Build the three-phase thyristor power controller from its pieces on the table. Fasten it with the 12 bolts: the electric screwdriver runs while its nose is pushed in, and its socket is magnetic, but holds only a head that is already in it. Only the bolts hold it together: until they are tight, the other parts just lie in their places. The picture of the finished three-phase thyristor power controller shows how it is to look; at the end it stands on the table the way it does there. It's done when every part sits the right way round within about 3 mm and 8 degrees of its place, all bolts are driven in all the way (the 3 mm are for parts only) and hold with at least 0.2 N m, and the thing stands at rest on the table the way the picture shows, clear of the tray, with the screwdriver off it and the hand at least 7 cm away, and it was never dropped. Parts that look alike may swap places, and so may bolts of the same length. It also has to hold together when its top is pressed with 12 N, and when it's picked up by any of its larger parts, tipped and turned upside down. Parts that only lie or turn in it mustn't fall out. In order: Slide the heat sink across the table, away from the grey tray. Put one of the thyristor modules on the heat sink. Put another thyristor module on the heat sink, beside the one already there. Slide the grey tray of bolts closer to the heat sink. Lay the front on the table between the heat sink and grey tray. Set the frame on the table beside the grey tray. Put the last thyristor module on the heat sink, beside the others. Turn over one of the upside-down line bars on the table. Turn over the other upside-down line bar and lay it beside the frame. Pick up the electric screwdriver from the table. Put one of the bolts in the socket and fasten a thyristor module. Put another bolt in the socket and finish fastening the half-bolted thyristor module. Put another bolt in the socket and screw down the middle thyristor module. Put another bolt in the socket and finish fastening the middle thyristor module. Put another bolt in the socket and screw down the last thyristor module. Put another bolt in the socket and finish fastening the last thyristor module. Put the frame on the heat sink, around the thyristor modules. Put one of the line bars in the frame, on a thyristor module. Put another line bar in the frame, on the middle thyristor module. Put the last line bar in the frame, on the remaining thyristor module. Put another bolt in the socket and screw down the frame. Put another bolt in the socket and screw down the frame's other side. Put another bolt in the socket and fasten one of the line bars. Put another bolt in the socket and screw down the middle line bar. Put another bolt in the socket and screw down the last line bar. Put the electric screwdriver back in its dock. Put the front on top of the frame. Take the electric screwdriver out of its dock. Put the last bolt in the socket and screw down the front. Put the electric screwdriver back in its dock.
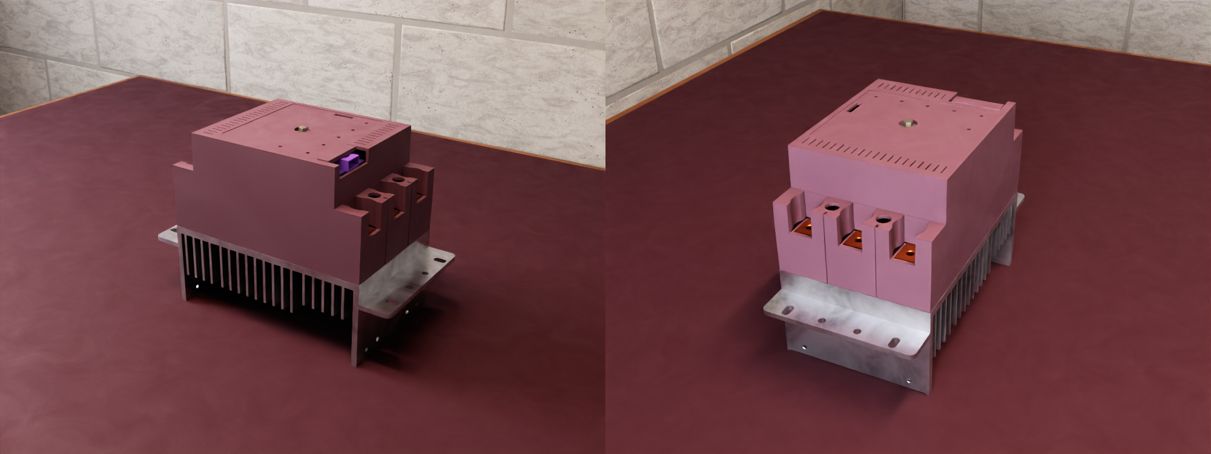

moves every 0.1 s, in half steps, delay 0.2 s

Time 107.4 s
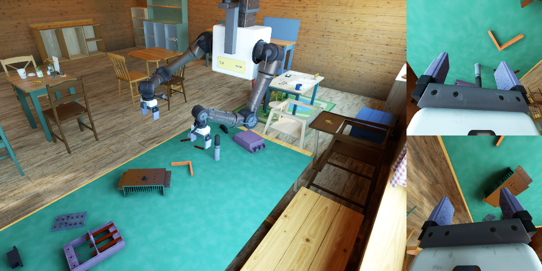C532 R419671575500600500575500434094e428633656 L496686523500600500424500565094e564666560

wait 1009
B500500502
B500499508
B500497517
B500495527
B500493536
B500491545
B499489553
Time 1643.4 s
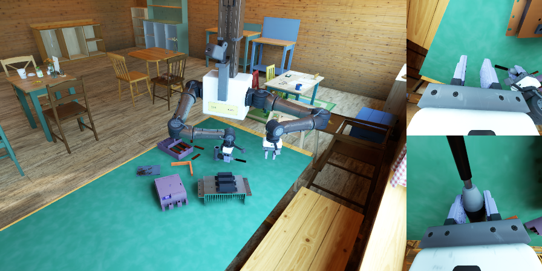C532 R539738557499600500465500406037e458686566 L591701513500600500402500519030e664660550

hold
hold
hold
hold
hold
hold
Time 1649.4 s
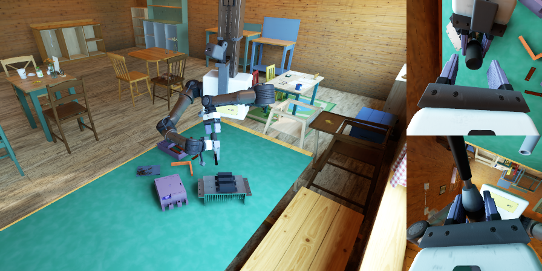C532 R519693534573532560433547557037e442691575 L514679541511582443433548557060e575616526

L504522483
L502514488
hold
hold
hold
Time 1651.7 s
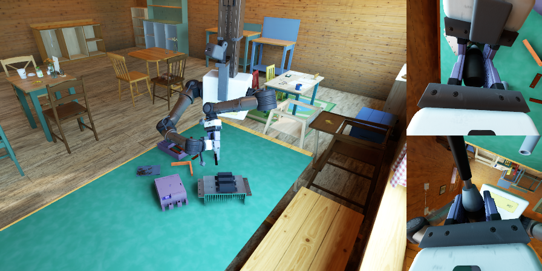C532 R519693534573532560433548557038e442691575 L515688535510581443433548557037e577621524

R470488473
R460482464500500500500 L498496499
R457478461
R458480463
R462484468
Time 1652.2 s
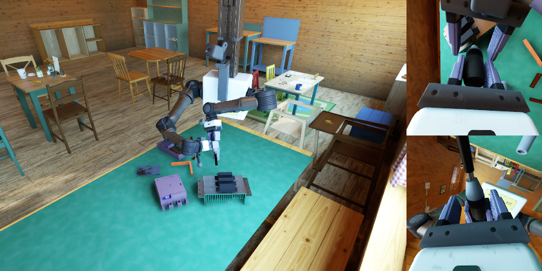C532 R513691529573532560433547557060e442688573 L515688535510582443433548557037e577621524

R469488477
R482492487
R494498495
hold
hold
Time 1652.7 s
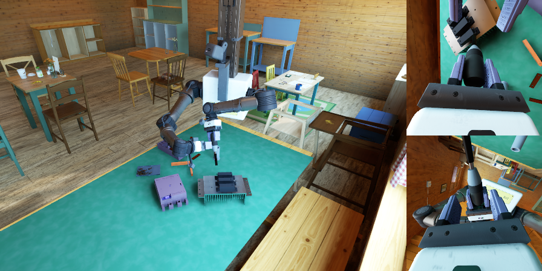C532 R504687522573532560433548557060e443683571 L515688535510582443433548557037e577621524

hold
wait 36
R490506502497500503460
R473518511495502509460e470496514
R449534520493502518460
R429548529490502525500
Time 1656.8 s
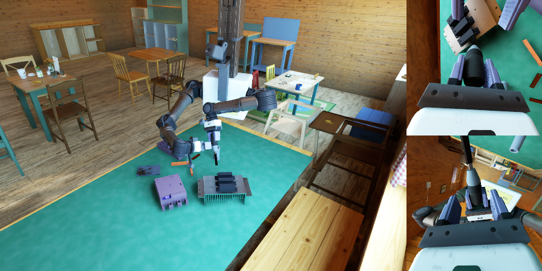C532 R503688522573533560432547556060e443683571 L515688535510582443433548557037e577621524

R421556533486502530460
R418558533484504528465e429498548
R418558530484504528500
R416554529486504530500
R418552530486504530500
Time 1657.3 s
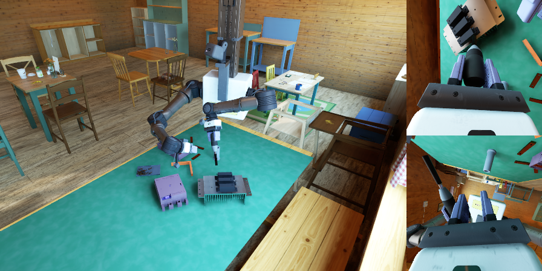C532 R485702530564556552424537554023e428683581 L515688535510582443433548557037e577621524

R418554533484504531500
R417554535483506530500e446492559
R416554532483506527500
R416556529484506528500
R418556530484506528500
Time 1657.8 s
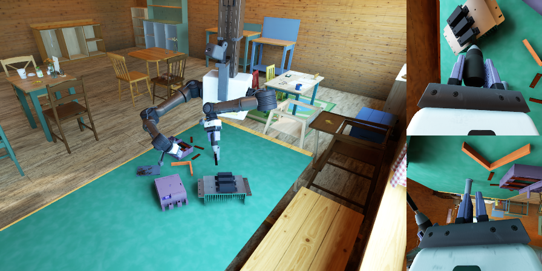C532 R463716539548578540419523554010e413682595 L515688535510582443433548557037e577621524

R418552530483506527500
R416550532483506527500e462492562
R418548530483508527500
R418546530481508529500
R418546530481508529500
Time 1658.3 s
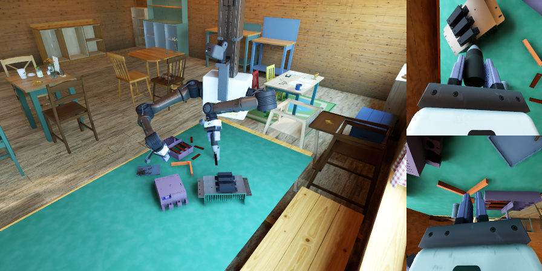C532 R441730547529593525418511556010e402681611 L515688535510582443433548557037e577621524

R415550531481506526500
R421546526484506523500
R435536522486506520500
R459520512490504512500
R482508506
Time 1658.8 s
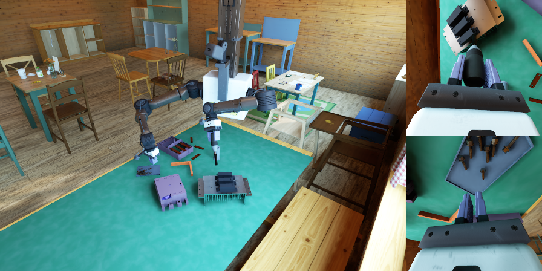C532 R420742555507599508420501560010e395681627 L515688535510582443433548557037e577621524

R496502499499500502500
hold
hold
hold
hold
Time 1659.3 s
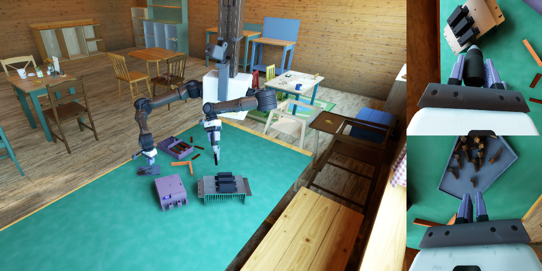C532 R416744556503600505421500561010e394681631 L515688535510582443433548557037e577621524

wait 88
R500500500
R502510501501500498500
R502522504505500497500
R502534504507502495500
R500540503508502494500
R500534503
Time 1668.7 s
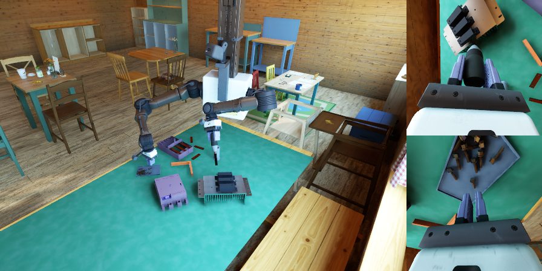C532 R416746556505600507421500561010e395682630 L515688535510582443433548557037e577621524

R502522501
R500516500
R498516499
R498512499
hold
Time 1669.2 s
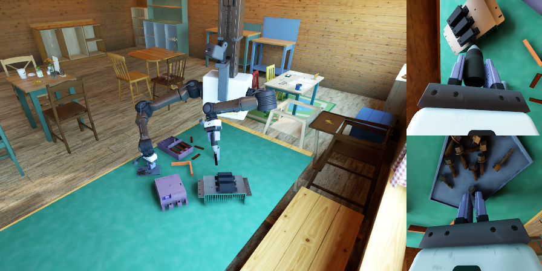C532 R416754557508599510421500561010e396685629 L515688535510582443433548557037e577621524

R501504498500500500490
hold
hold
hold
hold
hold
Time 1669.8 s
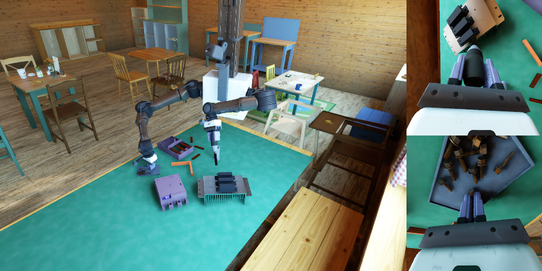C532 R416755556508599510421500562004e397686628 L515688535510582443433548557037e577621524

R502498501e498492496
R502484501
R501462498
R500438497
R497434497
R498458499
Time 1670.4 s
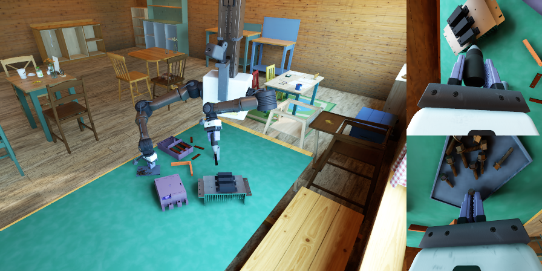C532 R417752557508599510421500562004e396683629 L515688535510582443433548557037e577621524

hold
hold
hold
hold
hold
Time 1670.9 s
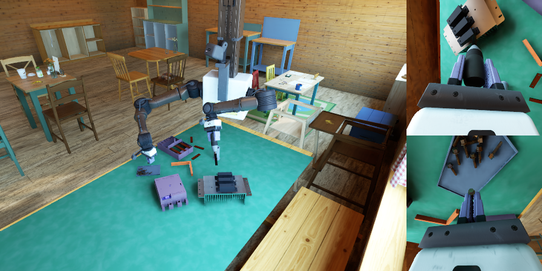C532 R416743556508599510421500562004e394680630 L515688535510582443433548557037e577621524

hold
hold
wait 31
R498500499499498502500 L499502502502494501500
R497500497496496505500 L493510505508482506500
R494502498492492506500 L490520509515468513500
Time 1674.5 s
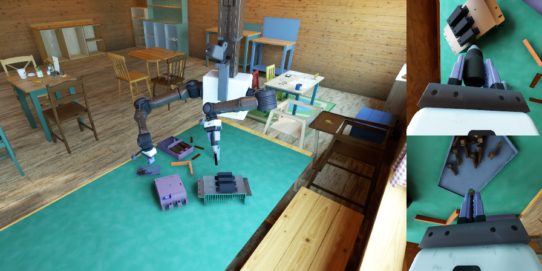C532 R416743556508599510421500561004e394680630 L515688535510582443433548557037e577621524

R490504497488488508500 L484532516523454516500e489532491
R490504497485484511500 L481538520526444519500
R490504497484484513500 L476536522526438519500
R488504495484484513500 L476532522524436518500
R487504494484484513500 L475528521523436516500
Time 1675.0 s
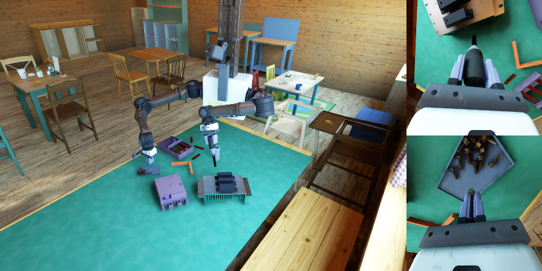C532 R415743556501600502416499555004e394680632 L512695538516591461413532538037e575628522

R489502494484484513500 L472526521523436514500
R491502495485484511500 L469522519522436511500
R491502495485484511500 L465518517521436509500
R491502495486484514500 L463516516519434508500e488526498
R492502494486484514500 L462514518521434507500
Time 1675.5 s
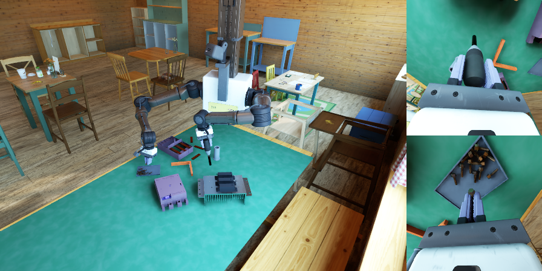C532 R412744554490599488409496542004e393679636 L505703543517598492402516486037e572640519

R494500495486482514500 L460510516520434504500
R493500496487482513500 L457508514520434504500
R491498495489484514500 L455506510520434501500
R492498494487484515500 L455506507521432499500
R494496495487484515500 L452504504521432499500
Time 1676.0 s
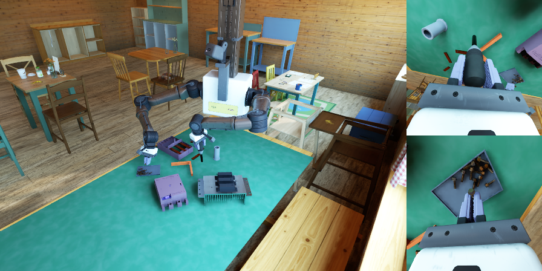C532 R409745553480594472404488527004e392679640 L494707548507597521430520432037e569648519

R497496497487484515500 L452504504523434498500
R497496497487484515500 L449502502523434498500e487514503
R495494496489482514500 L449502496522434495500
R497492495489482514500 L448500491524436494500
R498494496489484517500 L448498488525436495500
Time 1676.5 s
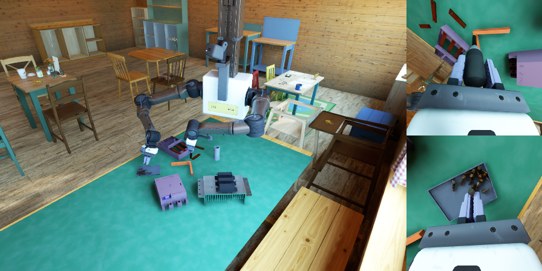C532 R408744552473587459404478516004e392679643 L483708550492592539476536410037e566654519

R500494497489484517500 L447496485525434495500
R500494497489484517500 L447496482526434493500
R500492497489484517500 L447496479529436493500
R501492498490482515500 L448494475529438493500
R503492500490482515500 L451494472529438493500
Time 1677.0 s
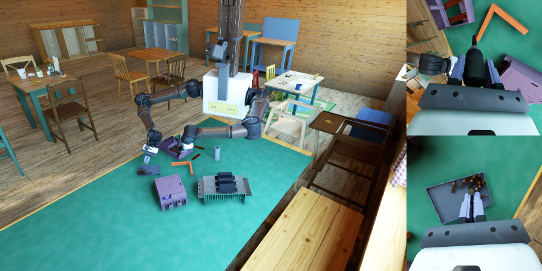C532 R408742551468577445407464503004e392678647 L467708546468582548535558426037e563659520

R503492500490484518500 L453492469530438491500
R503492500490484518500 L454490465532438493500
R504492498492484516500 L452490460534438494500
R506492499492484516500 L449490461535440495500
R506492499490484518500 L450494466532448496500
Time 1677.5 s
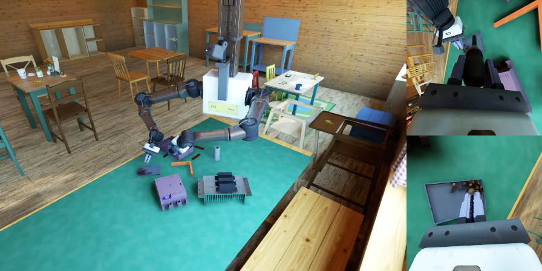C532 R408740551466567434414450493004e391678650 L454706538446571546569568475037e560661522

R506494502490484518500 L455506479523462498500
R506496502492486516500 L460516492514476499500
R506498502494488513500 L469520506
R504498501495492509500 L478516511
L491508505
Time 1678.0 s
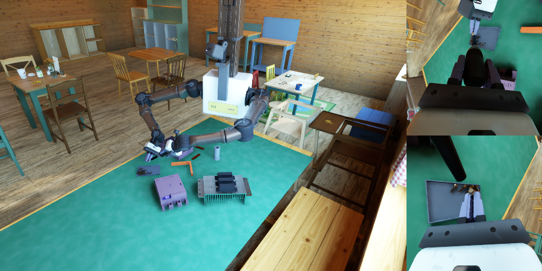C532 R410739551467556425424436486004e392679652 L442708532433564539573566517037e554664524

R501500498499498502500
hold
hold
hold
R500498500 L500498500500498500500
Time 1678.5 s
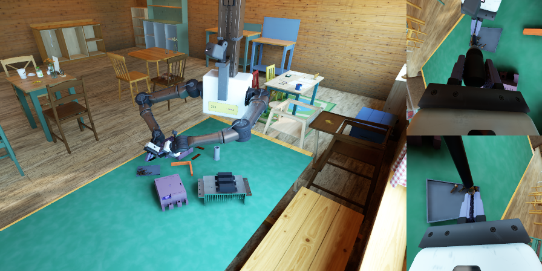C532 R410738551467554423427434485004e392679653 L440710533433564539573566516037e551666526

hold
hold
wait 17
R503498497500500500504
R506496492
R506496489
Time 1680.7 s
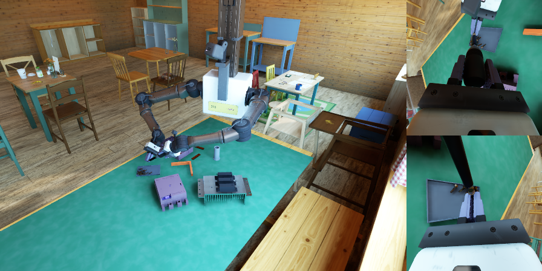C532 R410738551467554423427434485004e392679653 L440710534433564538573566517037e551665526

hold
hold
hold
hold
hold
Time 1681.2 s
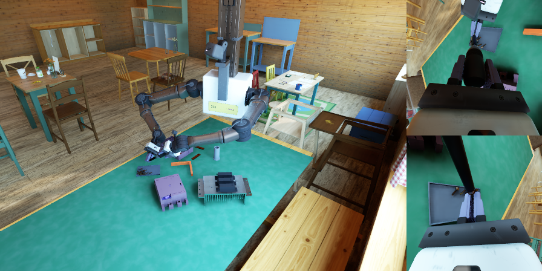C532 R411738550467554423427434485004e392679652 L440710534433564538573566517037e551665526

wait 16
R503498500
R504498498
R505496497
R505496497
R505494497
R507492495
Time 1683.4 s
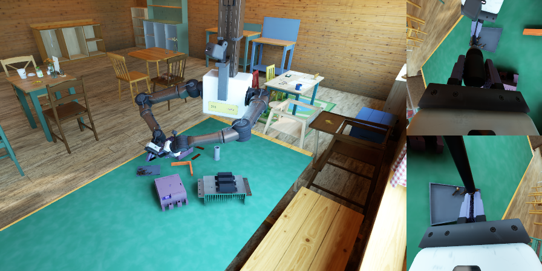C532 R412737550467554423427434485004e392680652 L440710534433564538573566517037e551665526

R508492494
R509492495
R508492496
L495502503
R505494497
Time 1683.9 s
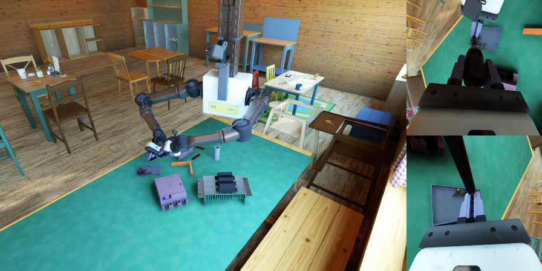C532 R413737549466555423427434485004e392680651 L441709533433564538573566517037e551665526

R504494495
R507496495
hold
hold
R504498498
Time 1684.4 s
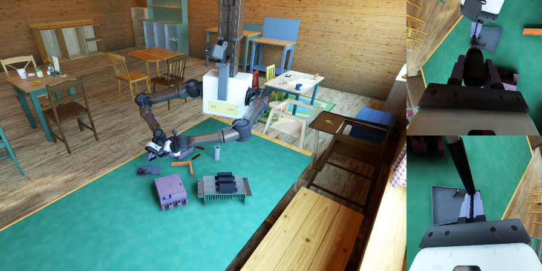C532 R413736549467554423427434485004e392680651 L441709533433564538573566517037e551665526

R503500500
R500500500
R500500500
hold
R503500500
hold
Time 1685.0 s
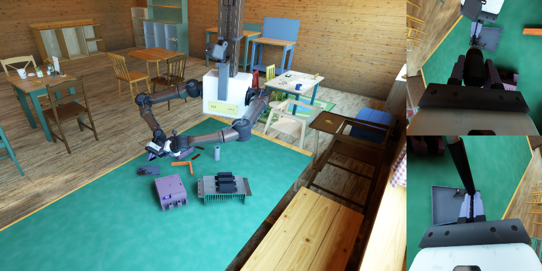C532 R413736549467554423427434485004e392680651 L440709533433564538573566517037e551665526

hold
hold
hold
hold
hold
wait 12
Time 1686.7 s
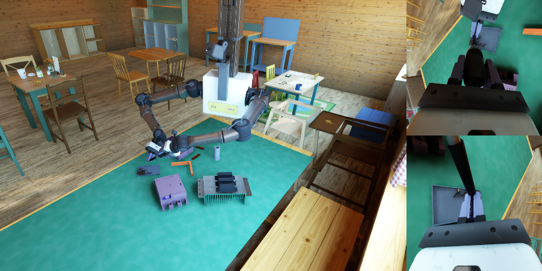C532 R413736549467554423427434485004e392680651 L440710533434564538573566517037e551665526

hold
hold
R500500500500500500514
R500500500500500500509 L499498502
R498502499 L502494501502500504500
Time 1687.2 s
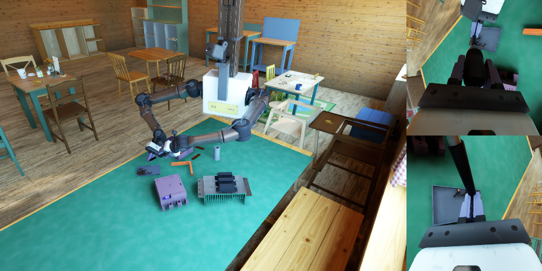C532 R413736549467554423427434485004e392680651 L440710533434564538573566517037e551665526

R496506502 L511484496
R491510505 L516470484498500509500
R489510507 L505458463488494521500
R489510507 L488444443479486537500
R488508505 L477438434475482546500
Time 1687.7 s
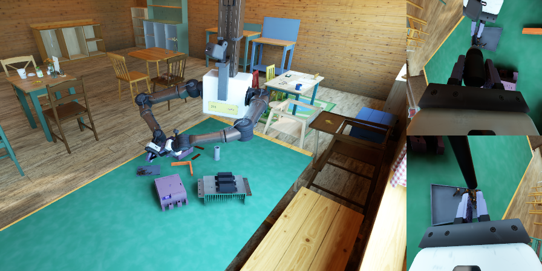C532 R413737549467554423427434485013e392680651 L442707533432563538572567516037e553664524

R488508505 L472432430473478551500
R489508504501502498500 L469424428475470555500
R487504500503506497503 L472418427478462557500
R484500497502510494500 L481412429486460558500
R481498495504514493500 L492406431490460556500e494458498
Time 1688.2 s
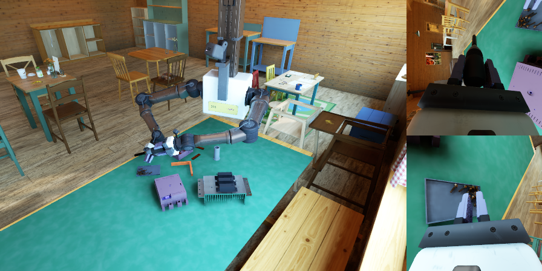C532 R410740551467555423426435485012e392680653 L436689514405531507531595508036e560665522

R481498492506518489500e497498485 L505408434491458555500
R482496490507520488503 L517408439491458555500
R482494490506520489495 L532406443490458556500
R485504493507518488500 L544420440491458552500
R488500495507518488500 L556436435492458538500
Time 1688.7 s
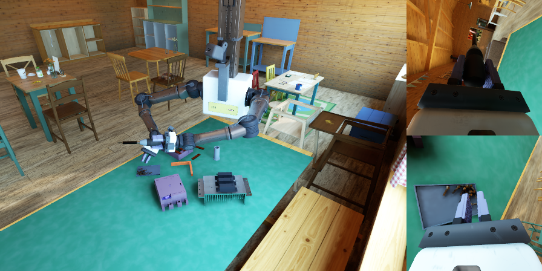C532 R405739549461561431419442494015e391679650 L436665497407480470479598500037e559657522

R489500494507518488500 L563460427496456520500e517502496
R491500492506518489500e501500483 L566480420499454504500
R492502494506518489500 L569492417502454491500e527482489
R496506499509518486500e500510487 L574506421507454482500
R496500499509518486500 L581498424511454478500
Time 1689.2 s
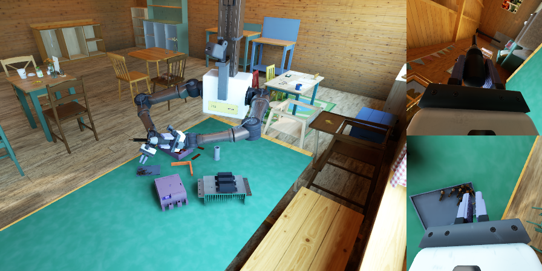C532 R402740548457569442413450504010e392678646 L452654478432461438463591483037e563660521

R494502495507518488500 L584510427515456473500
R497508495507516488500 L588524428516460469500
R501504498509516486500 L593526434519462464500e540466492
R503504500510516488500 L593532442523464459500
R503502497510516488500 L592534452527466455500
